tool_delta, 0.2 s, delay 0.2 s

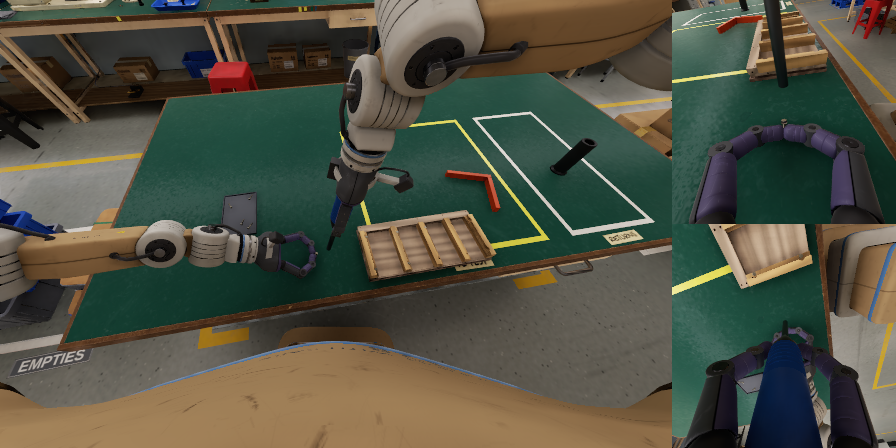R 7 359 243, -19 98 -2, -17 -6 -98, 24, tips 0 -20 146, 0 21 147. L -48 511 237, 86 48 14, 12 7 -99, 0, tips 0 7 129, 0 -6 130. Base. Head 0 57. Camera 525, 0 84 54, 100 0 0

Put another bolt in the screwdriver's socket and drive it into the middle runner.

R500500499500500500485t500527487i500461478 L509504520502528492500t500497498i500505498
